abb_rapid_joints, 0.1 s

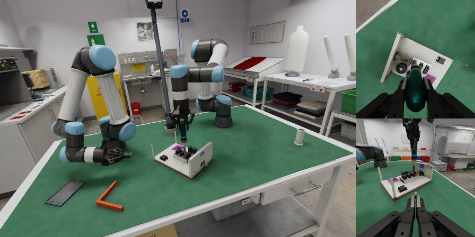R joints -52 6 141 73 43 11, 382 -328 878, 17 97 -19, 99 -17 1, 2. L joints 38 11 95 107 90 5, 422 -29 992, 1 0 -100, -55 -84 0, 30. Camera 1167 -251 1360, -89 24 -38, 29 95 -8
T_ROB_R: MoveAbsJ [-51.8,5.6,141.0,73.2,43.3,11.3], vmax, fine, tool0;
T_ROB_R: g_MoveTo 1.8;
T_ROB_L: MoveAbsJ [37.7,11.0,95.2,106.8,90.0,4.6], vmax, fine, tool0;
T_ROB_L: g_MoveTo 29.8;

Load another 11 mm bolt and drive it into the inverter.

T_ROB_R: MoveAbsJ [-50.1,5.6,142.0,74.3,41.4,12.6], vmax, fine, tool0;
T_ROB_R: g_MoveTo 0.0;
T_ROB_L: MoveAbsJ [37.7,11.0,95.6,107.5,90.0,4.6], vmax, fine, tool0;
T_ROB_L: g_MoveTo 19.9;
